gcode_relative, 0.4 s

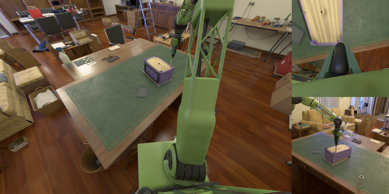R 896 -152 296, 0 0 -100, 67 -74 0, 30. Base. Head -5 50. Camera 16 188 737, 64 -6 -77, -9 -100 0

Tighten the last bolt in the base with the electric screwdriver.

G91 G1 X-0.1 Y0.5 Z-6.1 A0.0 B0.0 C0.0 S19.8
